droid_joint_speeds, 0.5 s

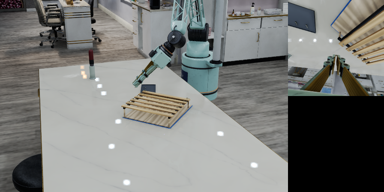R joints -55 38 115 -81 39 -44, 651 518 118, 67 -14 -73, 17 99 -3, 6. Torso joints 7. Base. Camera 1115 2313 786, -25 -89 -38, -96 28 -1

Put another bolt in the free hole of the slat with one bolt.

[0.00, 0.05, -0.55, 1.26, -0.06, -1.48, 0.97, 0.000, 0.000, 0.000, 0.000]
